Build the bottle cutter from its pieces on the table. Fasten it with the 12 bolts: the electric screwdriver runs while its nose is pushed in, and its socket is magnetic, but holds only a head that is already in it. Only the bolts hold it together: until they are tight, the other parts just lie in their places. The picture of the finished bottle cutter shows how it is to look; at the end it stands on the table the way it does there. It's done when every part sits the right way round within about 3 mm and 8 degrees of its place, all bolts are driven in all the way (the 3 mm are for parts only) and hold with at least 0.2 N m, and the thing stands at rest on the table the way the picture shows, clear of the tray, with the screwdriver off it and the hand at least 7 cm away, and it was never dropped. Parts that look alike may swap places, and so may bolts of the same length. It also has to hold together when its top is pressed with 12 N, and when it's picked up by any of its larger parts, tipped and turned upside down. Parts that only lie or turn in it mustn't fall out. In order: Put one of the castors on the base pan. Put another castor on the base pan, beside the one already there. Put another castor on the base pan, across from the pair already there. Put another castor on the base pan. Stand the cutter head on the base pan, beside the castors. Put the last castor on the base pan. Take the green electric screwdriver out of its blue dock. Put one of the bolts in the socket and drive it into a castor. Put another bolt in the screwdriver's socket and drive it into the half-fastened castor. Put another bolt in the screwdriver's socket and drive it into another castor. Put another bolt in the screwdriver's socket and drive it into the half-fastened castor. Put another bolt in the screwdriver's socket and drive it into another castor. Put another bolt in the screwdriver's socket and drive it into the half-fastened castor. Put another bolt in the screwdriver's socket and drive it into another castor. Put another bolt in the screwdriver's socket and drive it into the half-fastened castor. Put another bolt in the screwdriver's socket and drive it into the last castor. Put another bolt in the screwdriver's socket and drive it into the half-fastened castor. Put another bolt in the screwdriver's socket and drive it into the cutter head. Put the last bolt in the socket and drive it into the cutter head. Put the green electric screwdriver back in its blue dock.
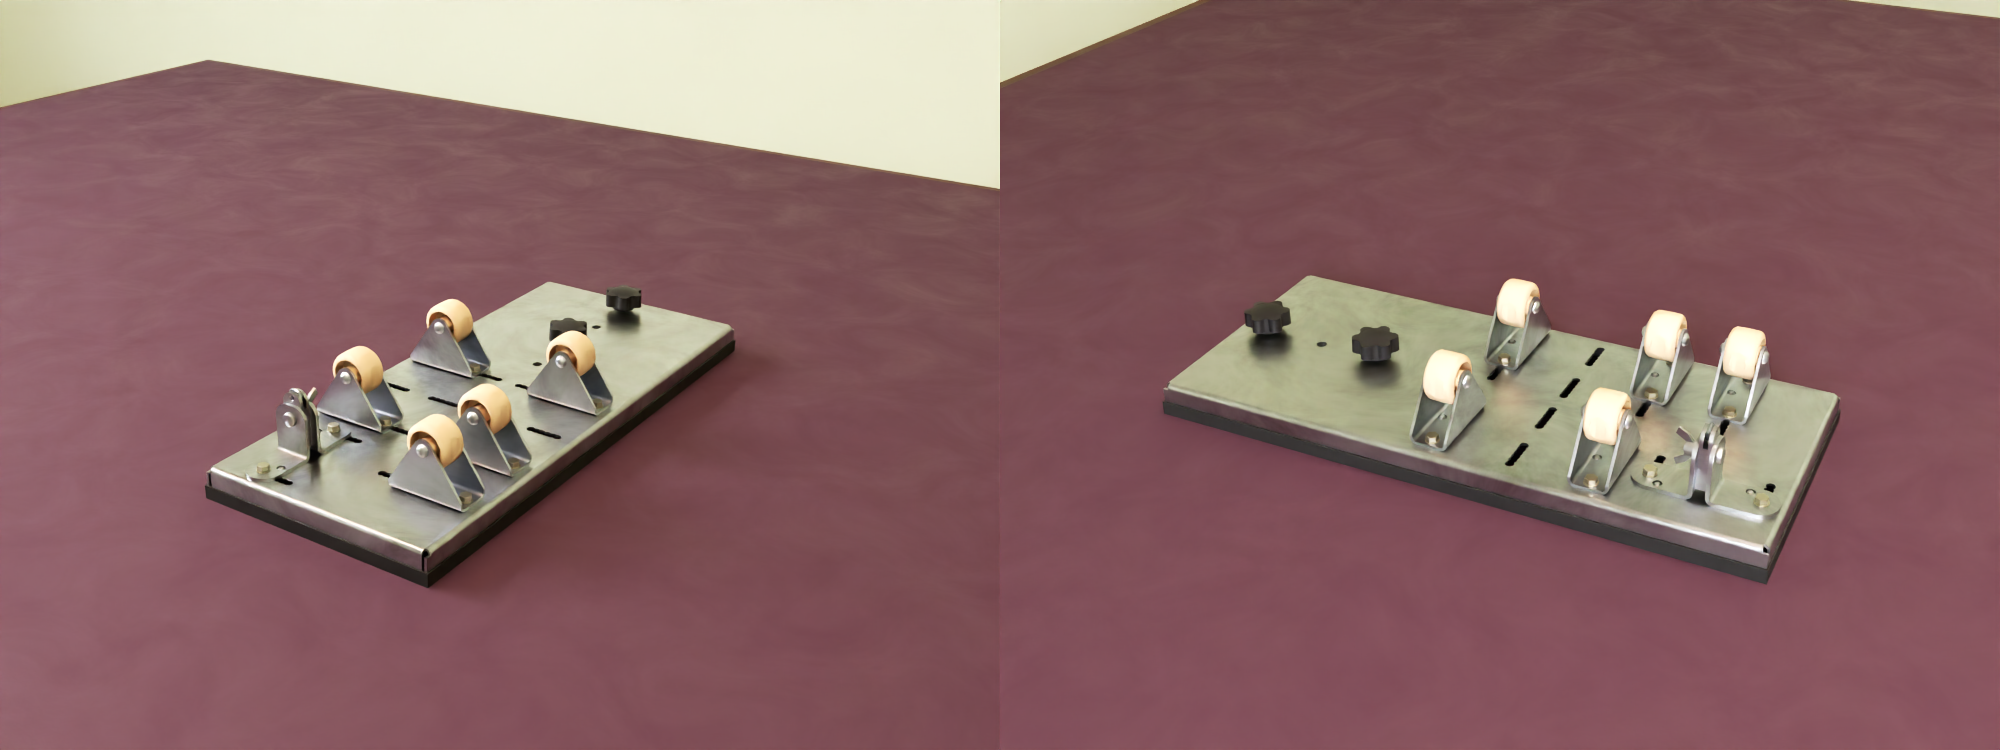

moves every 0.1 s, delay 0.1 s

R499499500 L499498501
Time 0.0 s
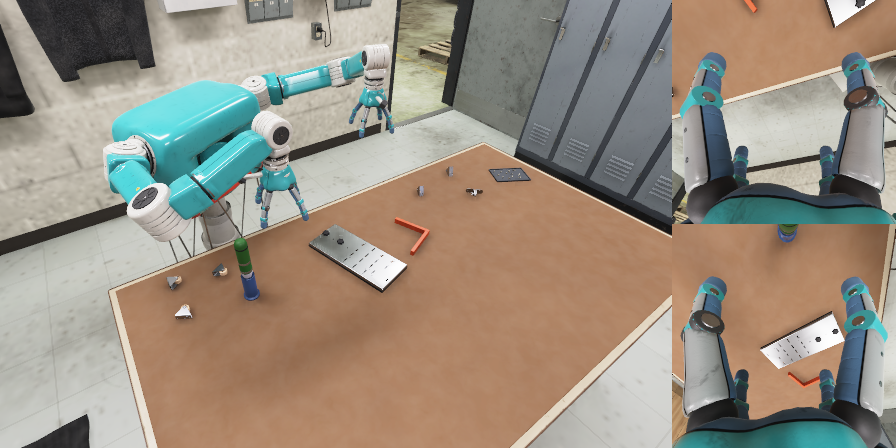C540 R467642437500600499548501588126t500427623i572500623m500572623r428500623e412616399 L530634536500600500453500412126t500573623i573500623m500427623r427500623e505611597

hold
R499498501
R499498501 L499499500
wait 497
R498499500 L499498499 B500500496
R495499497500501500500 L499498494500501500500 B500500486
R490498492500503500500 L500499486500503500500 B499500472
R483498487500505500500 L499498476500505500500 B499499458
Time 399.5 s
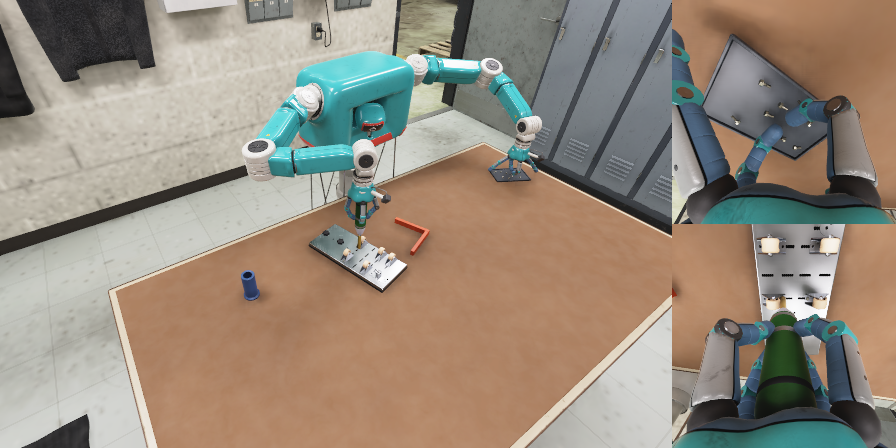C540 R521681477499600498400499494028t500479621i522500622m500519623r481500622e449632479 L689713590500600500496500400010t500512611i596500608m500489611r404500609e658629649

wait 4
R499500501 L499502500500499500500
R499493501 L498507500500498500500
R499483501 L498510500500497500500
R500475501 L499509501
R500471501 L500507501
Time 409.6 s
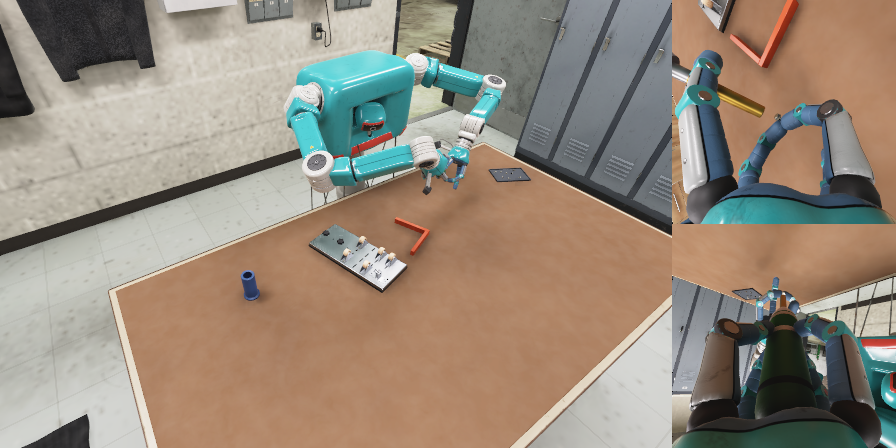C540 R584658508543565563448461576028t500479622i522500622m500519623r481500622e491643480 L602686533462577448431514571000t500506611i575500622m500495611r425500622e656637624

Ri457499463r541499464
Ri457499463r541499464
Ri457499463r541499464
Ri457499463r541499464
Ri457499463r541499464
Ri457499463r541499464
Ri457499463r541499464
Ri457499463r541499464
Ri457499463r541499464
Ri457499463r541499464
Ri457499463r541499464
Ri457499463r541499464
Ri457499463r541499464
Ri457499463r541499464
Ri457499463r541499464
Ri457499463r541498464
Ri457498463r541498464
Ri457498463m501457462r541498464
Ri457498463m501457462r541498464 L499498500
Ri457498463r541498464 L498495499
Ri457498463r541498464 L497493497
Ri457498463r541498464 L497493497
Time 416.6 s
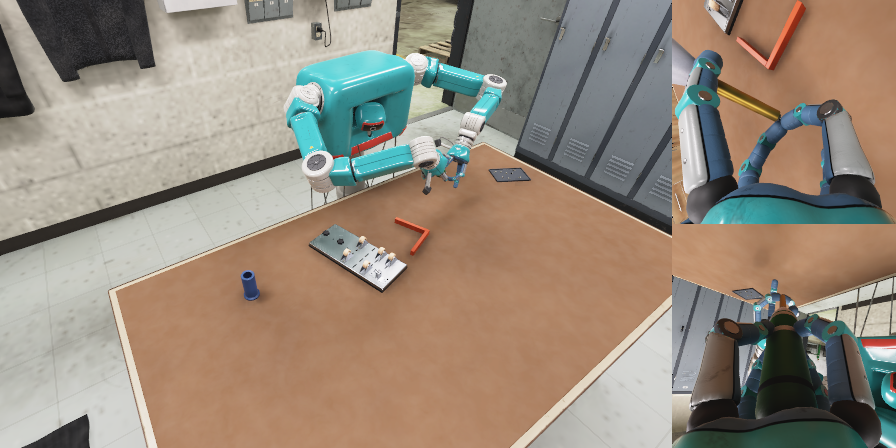C540 R584658508544564563448461576028t500479622i522500622m500519623r481500622e491643480 L601683530462577448431514571000t500506611i575500622m500495611r425500622e655636622

Ri457498462m501457462r541498464
Ri457498462m501457462r541498464
Ri457498462m501457462r541498464
Ri457498462m501457462r541498464
Ri457498462m501457462r541498464
Ri457498462m501457462r541498464
Ri457498462m501457462r541498464
Ri457498462m501457462r541498464 L499498501500499501500
Ri457498462m501457462r541498464 L498497500501498501500
Ri457498462m501457462r541498464 L498498499501498501500
Rt500530479i457498462m501457462r541498464 L498498499501498501500
Ri457498462m501457462r541498464 L499498500
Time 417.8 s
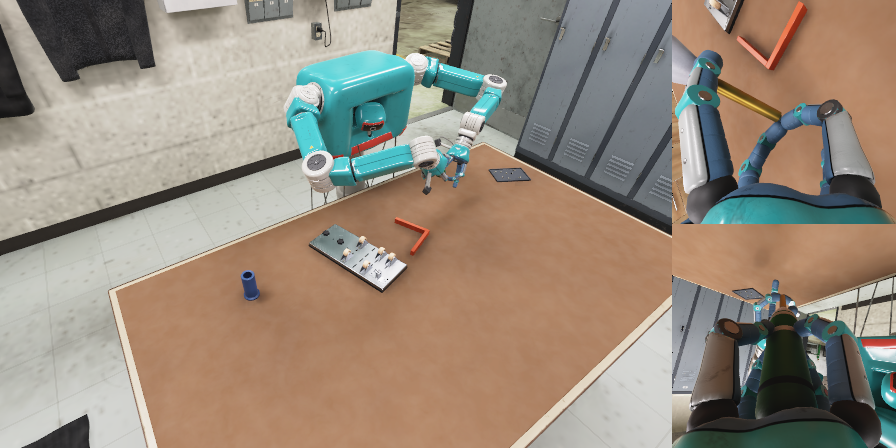C540 R584658508544565563448461576028t500479622i522500622m500519623r481500622e491643480 L601683530462577448430512570000t500506611i575500622m500495611r425500622e655636621

Ri457498462m501457462r541498464 L500498500500500500500t500496498m500508494
Rt500531479i457498462m501457462r541498464 L500498500498504498500t500499499m500502498
Ri457498462m501457462r541498464 L500498500496507495500t500501500m500499500
Ri457498462m501457462r541498464 L499498501497506496500t500502500m500497500
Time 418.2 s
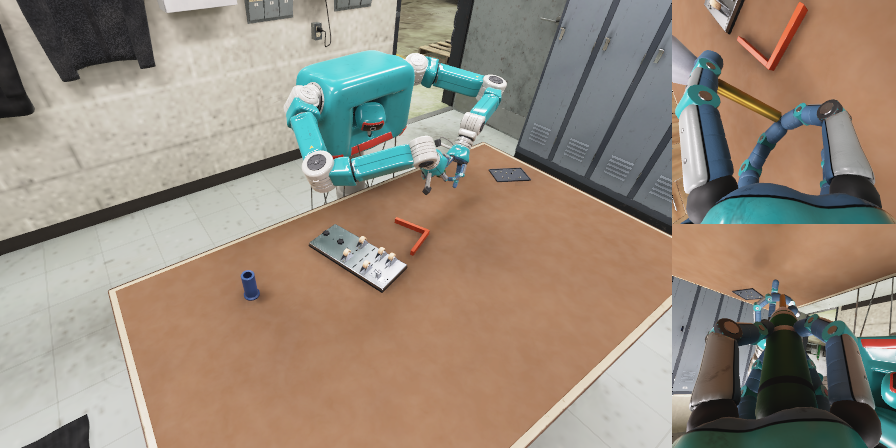C540 R584658508544565563448461576028t500479621i522500622m500519623r481500622e491642480 L601683530461576448431513571000t500506611i575500622m500495611r425500622e655636621

R499497501i457498462m501457462r541498464 L500500502498503498500t500504499m500496500
R497495498i457498462m501457462r541498464 L503505507t500504499m500495500
R496492496i457498462m501457462r541498464 L505510512501499500500t500504499
R495491495i457498462m501457462r541498464 L506512517501499501500t500502500i507500497r493500497
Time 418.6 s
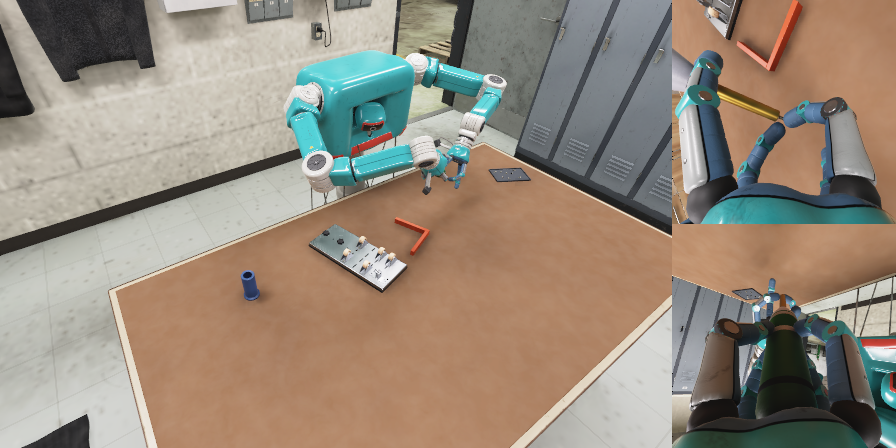C540 R584658508543565563448461576028t500479621i522500622m500519623r481500622e491642480 L601684531462576448436519574005t500510611i575500622m500492611r425500622e655636623

R495492495i457498462m501457462r541498464 L507516522501498501500i514500492m500498501r486500493
R494493495499499500500i457498462m501457462r541498464 L509521529502496502500i514500492r486500492
R493494495497498499500i457498462m501457462r541498464 L511524533504493504500i513500492r490500493
R490496495495496499500i457498462m501457462r541498464 L516521531509485508500i510500493r495500496
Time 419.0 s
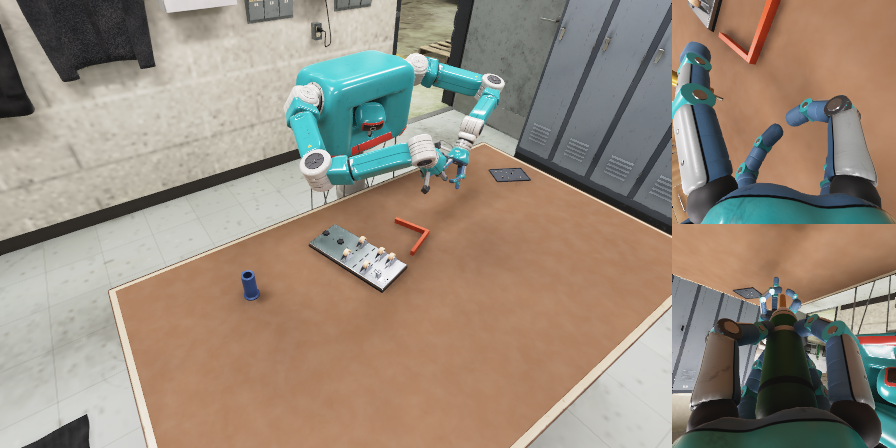C540 R582655506543565563448461576028t500479621i522500622m500519623r481500622e489641479 L605692540462577448433516572010t500512611i585500616m500489611r413500616e657639632

R486498495492495498500i457498462m501457462r541498464 L521515526515477512500r495500496
R482500494489493498500i457498462m501457462r541498464 L525509521519469516500i504500497r495500496e502493518
R478501493487490498500i457498462m501457462r541498464 L527505518522463517500
R475500491485488498500i457498462m501457462r541498464 L528502517523460517500r497500497
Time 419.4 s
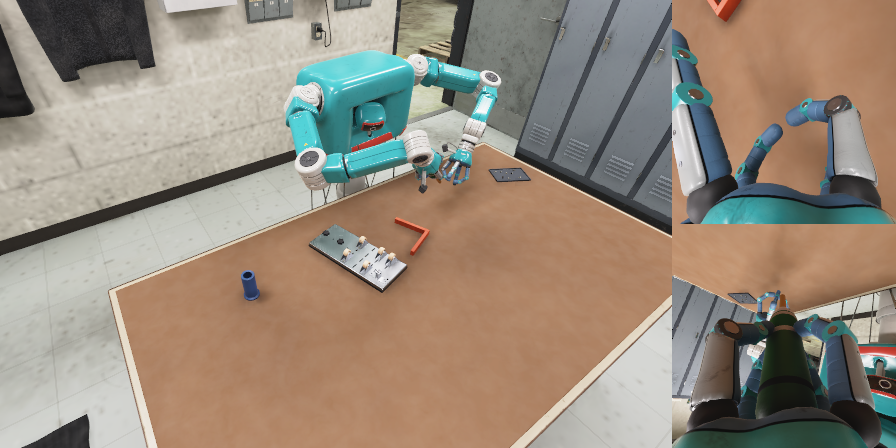C540 R576656503540571558441471576028t500479621i522500622m500519623r481500622e486639478 L614699551465580452413490547010t500512611i595500610m500489611r410500614e657639643

R473500490484487498500i457498462m501457462r541498464 L529502516522459516500i501500499r497500497
R472501490483486499500i457498462m501457462r541498464 L529502516521458515500
R472502491484486500500i457498462m501457462r541498464 L528502516521457514500
R472502491484485500500i457498462m501457462r541498464 L528502517520456513500i502500498
